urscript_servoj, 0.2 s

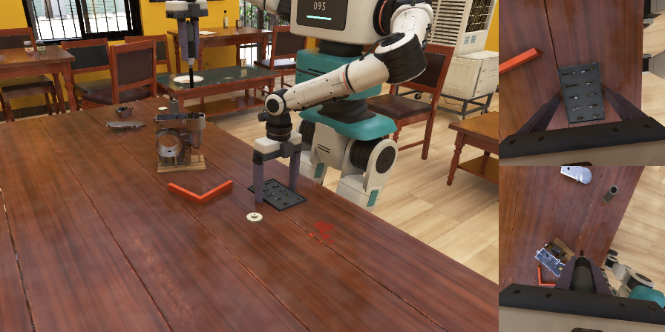R joints 114 55 -99 104 -74 97 128, 439 -278 323, 0 0 -100, -98 -18 0, 30. L joints 79 34 -112 100 -105 64 -19, 415 152 13, 0 0 -100, -100 -1 0, 112. Torso joints 399. Base. Camera 1021 870 553, -52 -73 -44, -82 58 1
servoj([1.9872, 0.9678, -1.7272, 1.8078, -1.2981, 1.7006, 2.2276]) # right
rq_move(195) # right
servoj([1.3824, 0.5998, -1.9583, 1.7533, -1.8378, 1.1195, -0.3253]) # left
rq_move(32) # left
set_torso([0.399])
set_base([0.000, 0.000, 0.0000])

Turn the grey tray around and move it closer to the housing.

servoj([1.9853, 0.9634, -1.7236, 1.8057, -1.2972, 1.7025, 2.2045]) # right
rq_move(254) # right
servoj([1.3872, 0.6010, -1.9563, 1.7589, -1.8319, 1.1264, -0.3248]) # left
set_base([0.000, 0.000, -0.0003])
